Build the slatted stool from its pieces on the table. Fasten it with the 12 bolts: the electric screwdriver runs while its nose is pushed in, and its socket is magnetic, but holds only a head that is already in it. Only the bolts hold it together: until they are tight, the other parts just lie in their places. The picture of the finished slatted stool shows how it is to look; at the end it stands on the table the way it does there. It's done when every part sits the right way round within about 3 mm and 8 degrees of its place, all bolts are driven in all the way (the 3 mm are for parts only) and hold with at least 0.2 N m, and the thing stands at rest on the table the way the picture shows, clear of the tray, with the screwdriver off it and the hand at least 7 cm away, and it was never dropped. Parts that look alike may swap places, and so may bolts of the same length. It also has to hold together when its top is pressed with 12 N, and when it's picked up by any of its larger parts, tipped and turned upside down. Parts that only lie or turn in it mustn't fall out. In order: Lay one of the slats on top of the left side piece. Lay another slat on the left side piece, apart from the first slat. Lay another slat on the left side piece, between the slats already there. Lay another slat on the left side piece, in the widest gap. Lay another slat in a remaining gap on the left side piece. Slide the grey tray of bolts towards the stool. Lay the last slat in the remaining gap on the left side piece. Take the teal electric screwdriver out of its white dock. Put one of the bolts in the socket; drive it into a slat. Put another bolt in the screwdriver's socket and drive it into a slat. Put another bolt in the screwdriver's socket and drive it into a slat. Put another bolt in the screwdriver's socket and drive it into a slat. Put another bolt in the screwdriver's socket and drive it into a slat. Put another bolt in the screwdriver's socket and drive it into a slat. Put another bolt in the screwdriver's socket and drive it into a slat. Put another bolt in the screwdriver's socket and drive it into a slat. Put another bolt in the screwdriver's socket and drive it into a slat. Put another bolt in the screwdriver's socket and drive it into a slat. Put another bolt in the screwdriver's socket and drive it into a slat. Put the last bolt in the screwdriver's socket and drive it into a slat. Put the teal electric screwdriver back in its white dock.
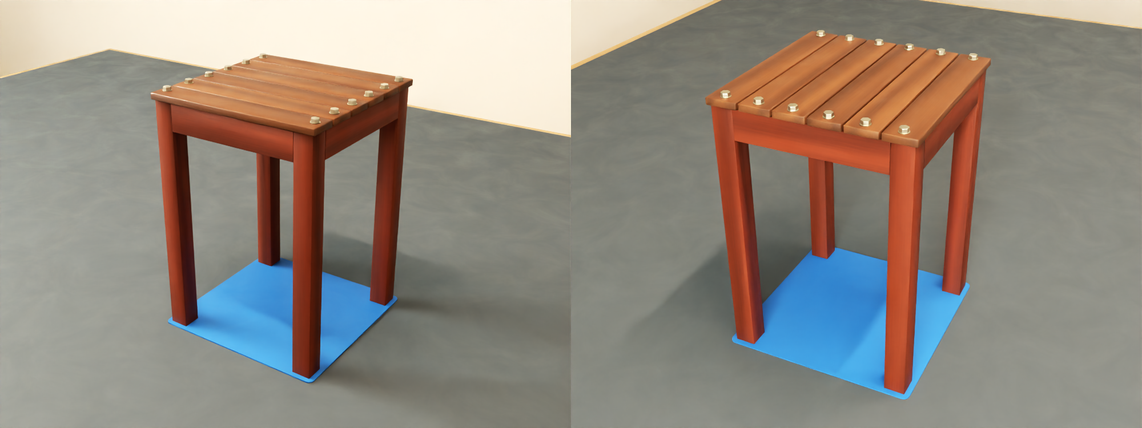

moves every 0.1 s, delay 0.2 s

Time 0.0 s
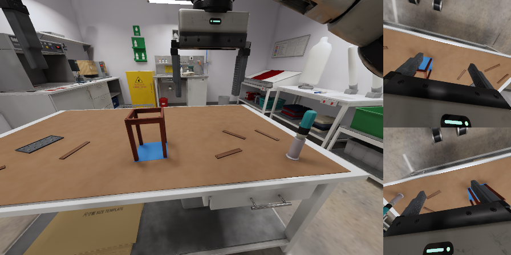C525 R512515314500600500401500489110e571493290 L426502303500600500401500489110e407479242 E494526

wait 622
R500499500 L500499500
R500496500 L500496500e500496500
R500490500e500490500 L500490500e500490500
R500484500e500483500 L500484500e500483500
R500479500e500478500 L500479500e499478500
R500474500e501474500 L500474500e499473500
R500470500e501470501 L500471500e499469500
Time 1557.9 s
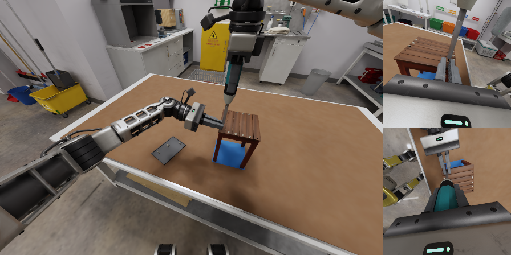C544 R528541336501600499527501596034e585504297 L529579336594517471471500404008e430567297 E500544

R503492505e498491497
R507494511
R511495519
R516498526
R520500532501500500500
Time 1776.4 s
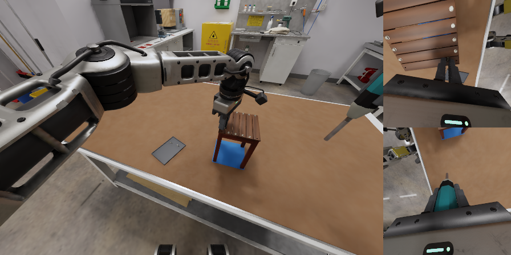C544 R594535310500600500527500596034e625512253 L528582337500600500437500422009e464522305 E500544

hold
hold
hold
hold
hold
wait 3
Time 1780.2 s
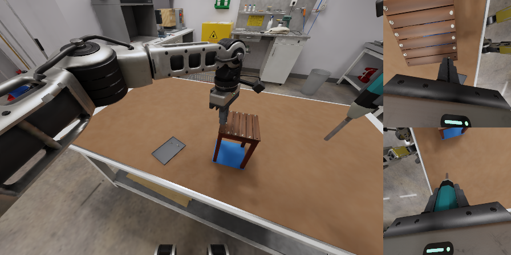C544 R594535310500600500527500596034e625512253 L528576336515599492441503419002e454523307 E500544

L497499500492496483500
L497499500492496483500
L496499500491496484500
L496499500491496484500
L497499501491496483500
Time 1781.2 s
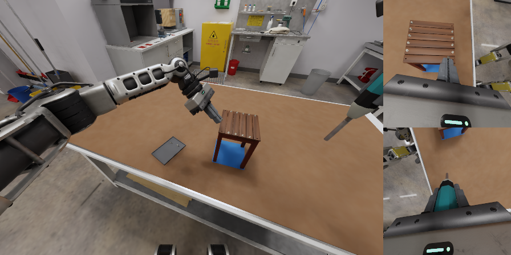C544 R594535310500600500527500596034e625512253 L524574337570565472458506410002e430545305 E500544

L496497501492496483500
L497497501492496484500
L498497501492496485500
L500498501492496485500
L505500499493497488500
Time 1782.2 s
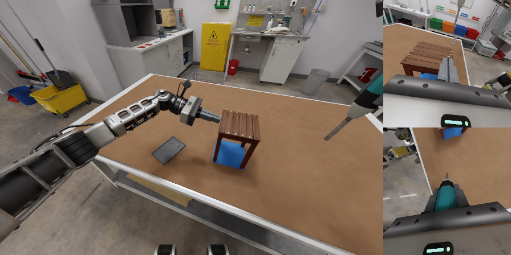C544 R594535310500600500527500596034e625512253 L527573337594518471471500404002e429564298 E500544

L501504499
L500504499
L500503499
L499502500
L499501500
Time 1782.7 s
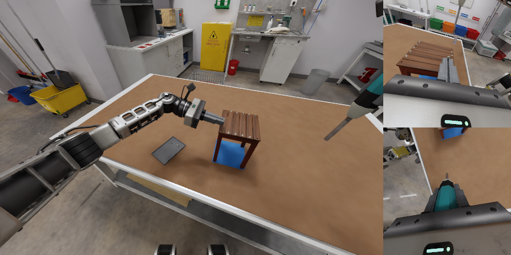C544 R594535310500600500527500596034e625512253 L529575336594518471471500404002e429565297 E500544

hold
hold
L500500500
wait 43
R498499500
R493498502
R486497506
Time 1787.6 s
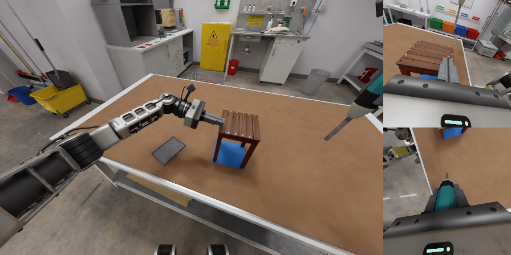C544 R594535310500600500527500596034e625512253 L528576336594518471471500404002e429565297 E500544

R475496510
R465495514
R457495517e482478525
R453495519
R451494520
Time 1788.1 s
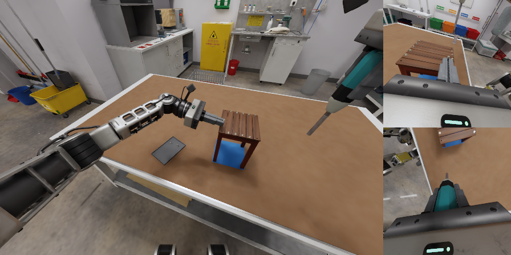C544 R579534316500600500527500596034e619505262 L528576336594518471471500404002e429565297 E500544

R449494520
R449494521e467480530
R450494521
R450494521
R451494520
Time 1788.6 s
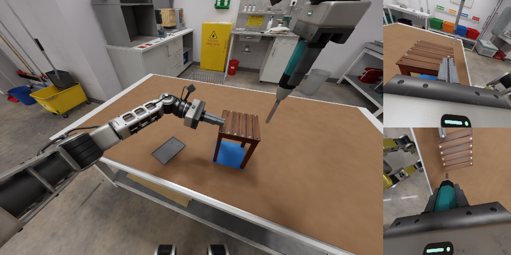C544 R549531328501600500527500596034e602494279 L528576336594518471471500404002e430565297 E500544

R456495519
R464498516e466493516
R474502512
R483505507
R491507503
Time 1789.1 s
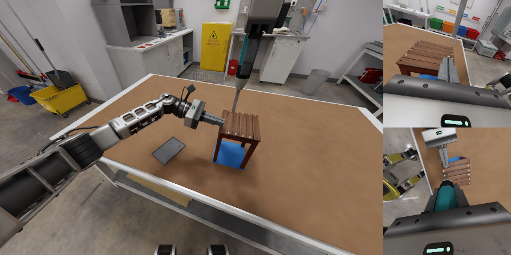C544 R531530336501600500527500596034e584491290 L528576336594518471471500404002e430565297 E500544

R497508501
R499507500
R500505500
hold
hold
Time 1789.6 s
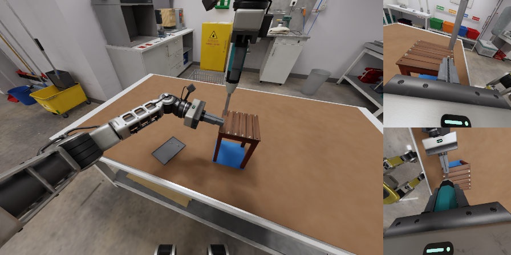C544 R528534337500600500527500596034e583492291 L528576336594518471471500404002e429565297 E500544

hold
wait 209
L500500500499500499500
hold
L501500500500500498500
L501499500500500497500
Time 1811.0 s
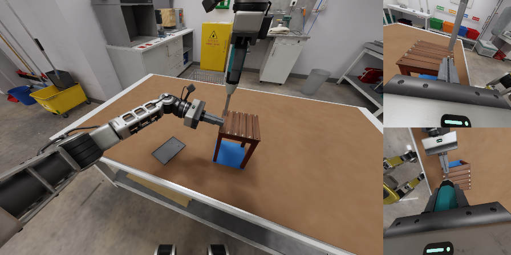C544 R528535337500600500527500596034e583492291 L528576336594517471471499404002e430565297 E500544

L501499499499500497500
L500499499499500497500
L500500499499500497500
L500500500499500498500
hold
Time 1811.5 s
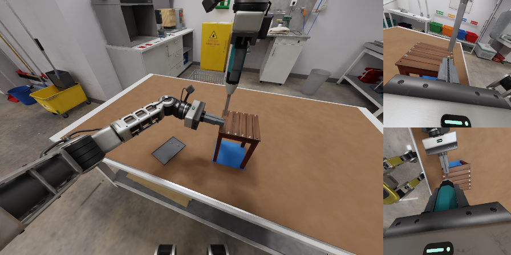C544 R528535337500600500527500596034e583492291 L529575336595512471471500404002e431567296 E500544

L500500500
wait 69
R500500499
hold
R501502499
R501503500
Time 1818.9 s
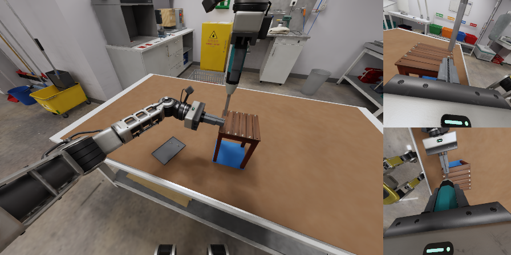C544 R528535336500600500527500596034e583492291 L529575336595511471471500404002e431568296 E500544

R501504500
R500504500
R500503499 L500499500
R501502499
hold
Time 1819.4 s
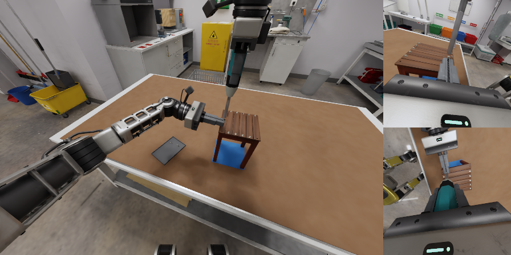C544 R528537336500600500527500596034e584493292 L529575336595511471471500404002e431568296 E500544

hold
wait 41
R499499499
R499500499
R498500499500500499500
R499500500e499504503
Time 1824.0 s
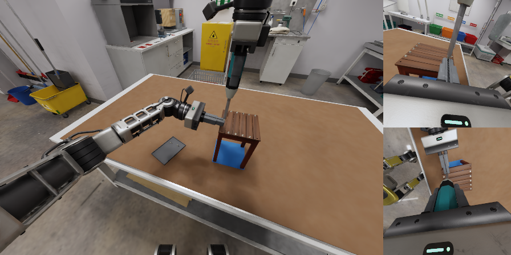C544 R528538336500600500527500596034e584493292 L529575336595511471471500404002e431568296 E500544

hold
hold
hold
hold
hold
hold
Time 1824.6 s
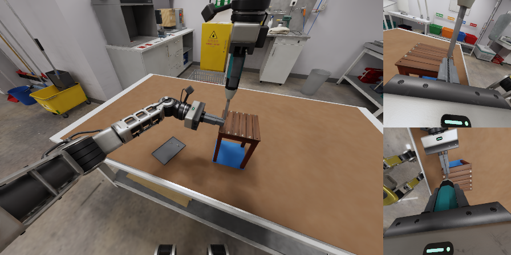C544 R528538336501600500527500596034e584495292 L529575336595511471471500404002e431568296 E500544

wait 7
R500501499
R500503499
R500506500
R500509500
R500508500
hold
hold
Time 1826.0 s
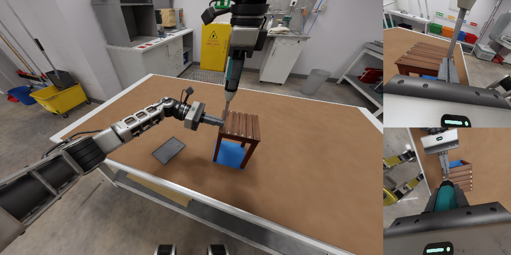C544 R528540336501600500527499596034e584495293 L529576336595512471471499404001e431568296 E500544

hold
hold
hold
R500500500
R500498500
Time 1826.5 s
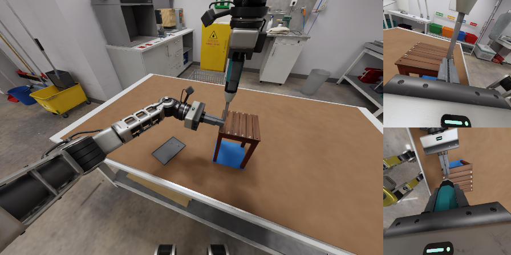C544 R528541336501600500527499596034e584496293 L529576336595512471471500404002e431568296 E500544

R500498500
hold
hold
hold
hold
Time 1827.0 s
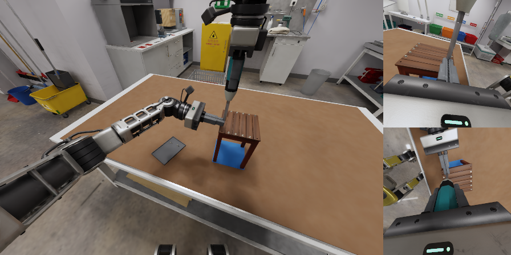C544 R528540336501600500527500596034e584495293 L529575336595511471471500404001e431568296 E500544

hold
L500500499500500499500
hold
hold
L500499500
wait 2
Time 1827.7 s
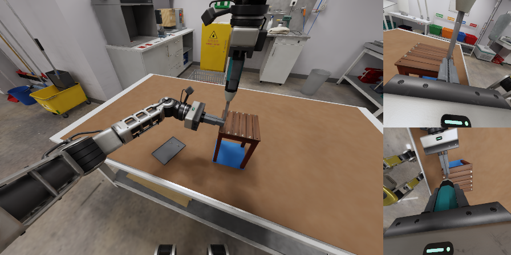C544 R528540336501600500527500596034e584495293 L529576336595511471471500404001e431568296 E500544

hold
hold
hold
hold
hold
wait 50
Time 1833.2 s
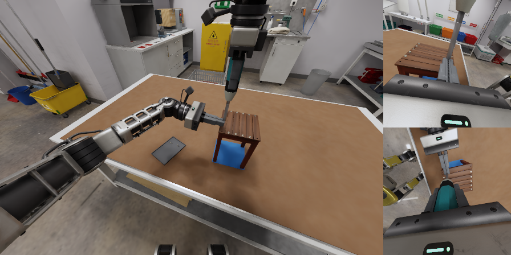C544 R528540336501600500527500596034e584495293 L529576336595511471471500404001e431568296 E500544

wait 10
L500500500500500500514
L500500500500500500507
hold
hold
R500499499
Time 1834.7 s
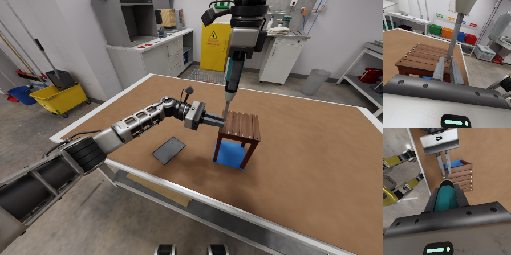C544 R528540336501600500527500596034e584495293 L529575336595511471471500404009e431568296 E500544

hold
L500500500500500500497
L500500500500500500506
hold
hold
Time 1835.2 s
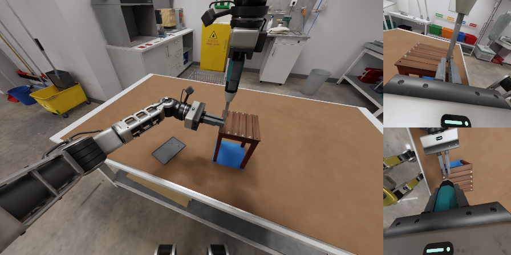C544 R528541336501600500527499596034e584496293 L529576336595510471470500404008e431568296 E500544

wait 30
R500498500 L500500500500500500514
L500500500500500500503
R500498500
R500497500
R500496500
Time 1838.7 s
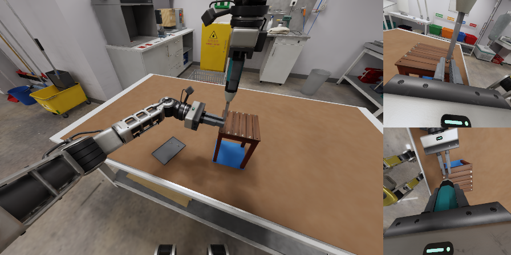C544 R528540336501600500527500596034e584495293 L529576336595511471470500404011e431568296 E500544

R500494500
R500492500
R500491500
R501491499
R505492497
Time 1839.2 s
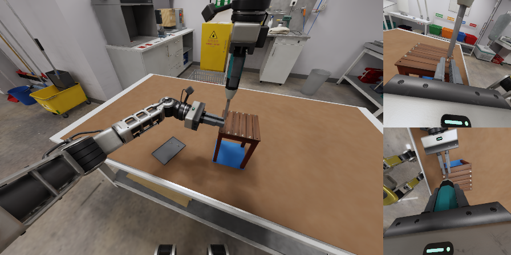C544 R528538336501600500527500596034e584495292 L529576336595510471470500404011e431568296 E500544

R511493494
R519495491
R527497488
R534499484
R537501481
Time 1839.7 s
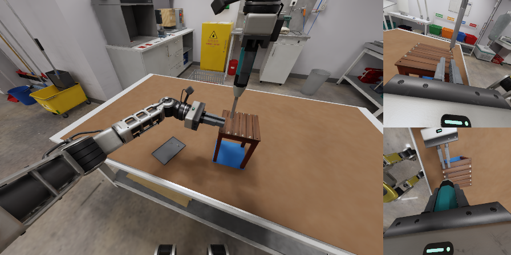C544 R536535333501600500527499596034e591495288 L529576336595510471470500404011e431568296 E500544

R536502481e532506477
R532504483499500501500
R525507487
R517509491
R509510495
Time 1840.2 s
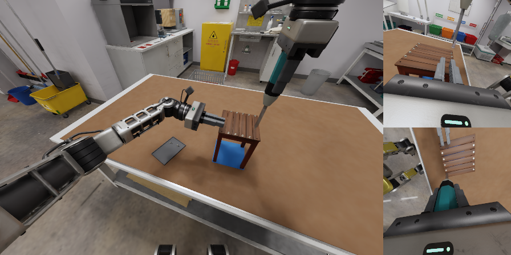C544 R554538324500600500527500596034e607499278 L529576336595511471470500404011e431568296 E500544

R503508498
R501504499
hold
hold
hold
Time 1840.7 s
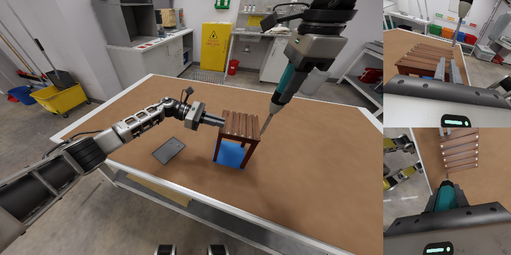C544 R556541322500600500527500596034e609502276 L529576336595511471470500404011e431568296 E500544

hold
hold
hold
hold
hold
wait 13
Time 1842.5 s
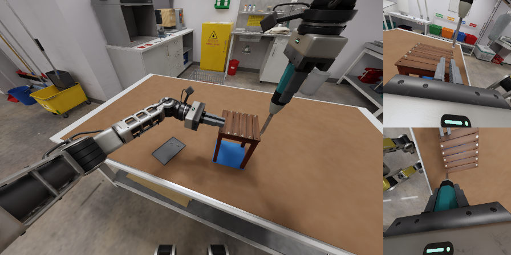C544 R556541322500600500527500596034e609502276 L529576336595511471470500404011e431568296 E500544

hold
hold
hold
hold
hold
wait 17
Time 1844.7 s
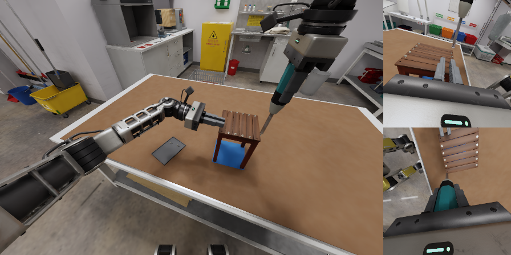C544 R556541322500600500527500596034e609502276 L529576336595511471470500404011e431568296 E500544

hold
hold
hold
hold
hold
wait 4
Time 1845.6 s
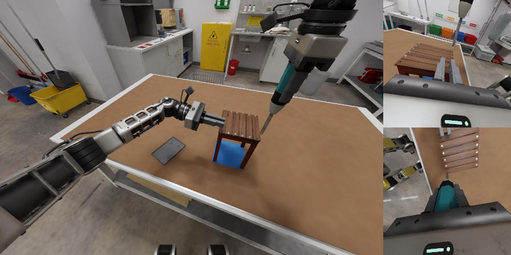C544 R556541322500600500527500596034e609502276 L529576336595511471470500404011e431568296 E500544

hold
hold
hold
hold
hold
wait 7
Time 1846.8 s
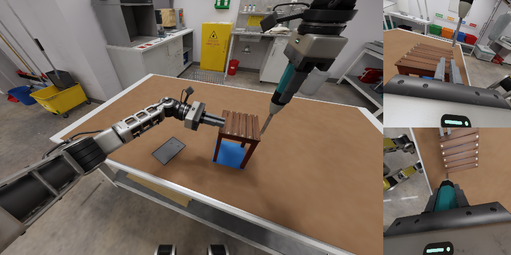C544 R556541322500600500527500596034e609502276 L529576336595511471470500404011e431568296 E500544

hold
hold
hold
hold
hold
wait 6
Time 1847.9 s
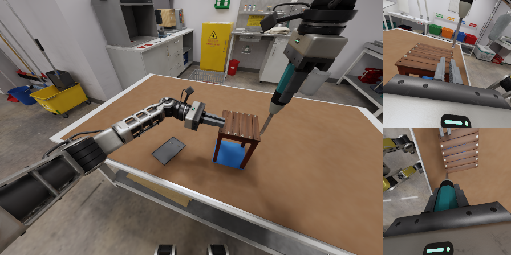C544 R556541322500600500527500596034e609502276 L529576336595511471470500404011e431568296 E500544

hold
hold
hold
hold
hold
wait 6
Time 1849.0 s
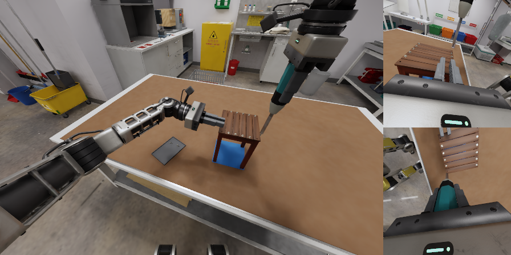C544 R556541322500600500527500596034e609502276 L529576336595511471470500404011e431568296 E500544

hold
hold
hold
hold
hold
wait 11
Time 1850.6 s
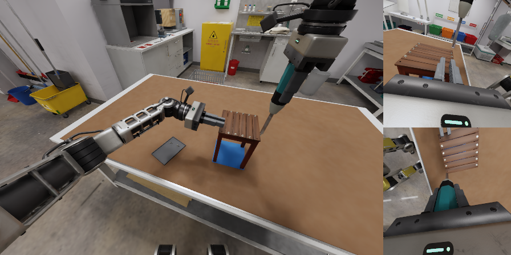C544 R556541322500600500527500596034e609502276 L529576336595511471470500404011e431568296 E500544

hold
hold
hold
hold
hold
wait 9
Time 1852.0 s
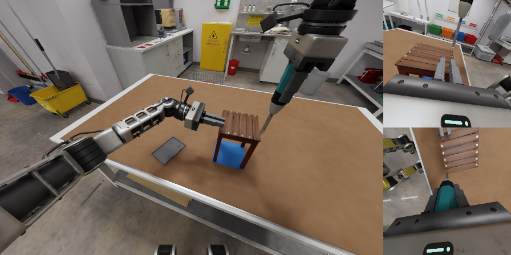C544 R556541322500600500527500596034e609502276 L529576336595511471470500404011e431568296 E500544

R500499500 L498499500
R499500500 L496499500
R499502500 L493498502
R499503501 L490496503
R499503501 L487494504
R499503501 L486493504
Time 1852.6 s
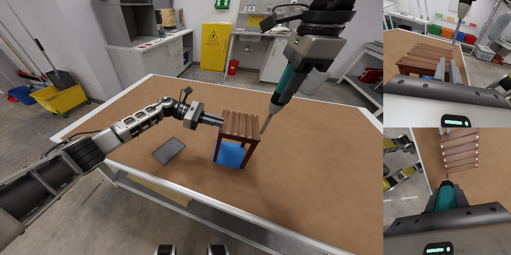C544 R556542322500600500527500596034e609502276 L527575336595511471470500404011e429567296 E500544

R499503500 L487494504
R500502500 L489496503
R500501500 L493497502491499503500
R500501500 L497498501474497508500e494491503
L500499500462496512500
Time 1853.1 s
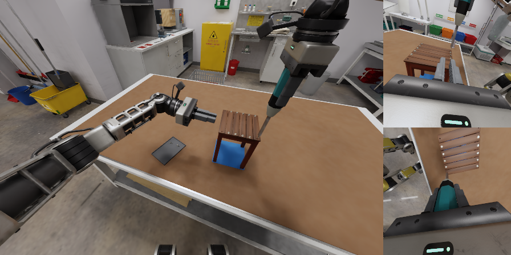C544 R556544323500600500527500596034e609503277 L520572339595511471471495404011e426566296 E500544

L500500500458495513500
R500499500 L499500500458495513500
L499500499458495513500
L500500500458495513500
L500500500458495512500
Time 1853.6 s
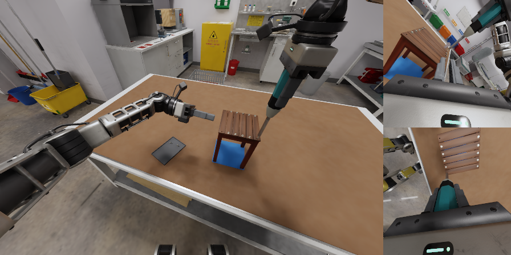C544 R556545323500600500527500596034e609503277 L520572339595511471488426434011e423561298 E500544

L500500500459495512500
L500499500459496513500
L499501500467496511500
L498504501483496508500
L496507502495496507500
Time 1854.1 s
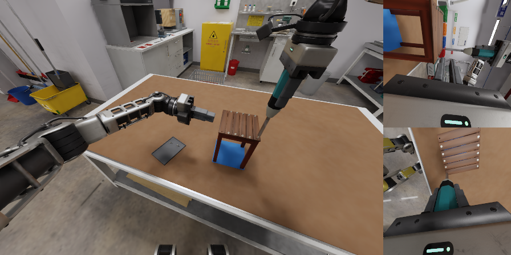C544 R556545323500600500527500596034e609503277 L520572339595511471510401496011e422557299 E500544

L494510503498495509500
L491515504498493512500e486486500
L489518505497492515500
L488520506496491516500
L489520506496491516500
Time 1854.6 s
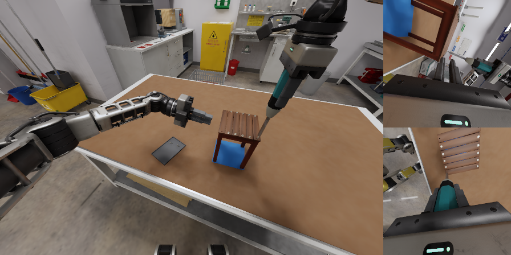C544 R556545323500600500527500596034e609503277 L516579341594528480530405510011e416551299 E500544

L488520506497491516503
L488520506497491517500
L487520506496490517496
L486519506496490517500
L486519506497491516500
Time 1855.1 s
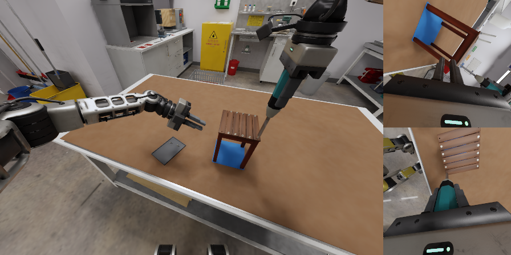C544 R556545323500600500527500596034e609503277 L510589344585552492552418522012e413541300 E500544

L486518505497491516500
L486518504496491517500
L486518504496491517500
L485519504496491517500
L485519504496491517500
